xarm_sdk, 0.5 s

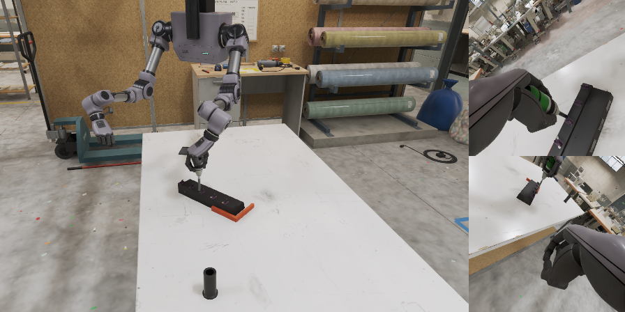R 579 -230 144, 0 0 -100, 50 87 0, 0, tips 16 41 108, 21 51 109, 5 44 70, -11 40 62, -27 38 56. L 646 288 178, -6 3 -100, -69 72 7, 29, tips 15 -24 124, 22 -68 125, 5 -68 125, -12 -43 56, -28 -40 51. Base. Camera 1704 847 831, -84 -32 -45, -36 93 2
right.set_servo_cartesian([579.0, -230.3, 143.7, -179.9, -0.2, 150.1])
right.set_gripper_position(0)
right.move_thumb(15.7, 41.0, 107.6)
right.move_index(21.2, 50.7, 109.2)
right.move_middle(5.0, 43.9, 69.8)
right.move_ring(-11.4, 40.2, 62.3)
right.move_little(-27.2, 38.1, 56.5)
left.set_servo_cartesian([645.6, 287.7, 178.3, 176.2, -1.2, -136.2])
left.set_gripper_position(255)
left.move_thumb(14.5, -24.4, 124.1)
left.move_index(22.4, -68.1, 125.4)
left.move_middle(5.0, -68.3, 125.5)
left.move_ring(-11.8, -42.7, 56.0)
left.move_little(-27.7, -40.1, 50.6)
base.move(0.0, 0.0, 0.0)

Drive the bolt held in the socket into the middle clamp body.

right.set_servo_cartesian([579.1, -230.2, 143.8, -180.0, -0.2, 150.0])
right.set_gripper_position(5)
right.move_thumb(16.0, 42.2, 107.0)
right.move_index(21.2, 49.9, 108.1)
right.move_ring(-11.5, 40.2, 62.4)
right.move_little(-27.2, 38.0, 56.6)
left.set_servo_cartesian([646.6, 287.9, 175.5, 176.1, -1.2, -136.2])
left.set_gripper_position(122)
left.move_thumb(19.0, -55.6, 113.0)
left.move_index(21.4, -50.0, 119.4)
left.move_middle(5.0, -51.4, 118.4)
left.move_ring(-11.5, -41.9, 56.3)
left.move_little(-27.4, -39.6, 51.1)
